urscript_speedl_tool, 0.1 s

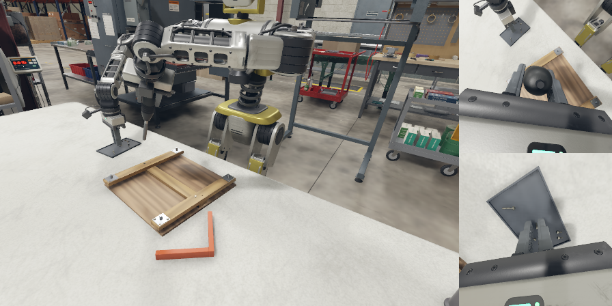R -445 453 884, 0 100 0, -71 0 70, 10. L -216 200 653, -28 75 60, 96 26 12, 36. Base. Camera 481, 2 48 88, 100 -4 0

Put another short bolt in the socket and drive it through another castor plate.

speedl(in_tool([0.000, 0.000, 0.000, 0.00, 0.00, 0.00]), a=5) # right
rq_move(232) # right
speedl(in_tool([0.000, 0.000, 0.000, 0.00, 0.00, 0.00]), a=5) # left
rq_move(195) # left
set_base([0.000, 0.000, 0.00])
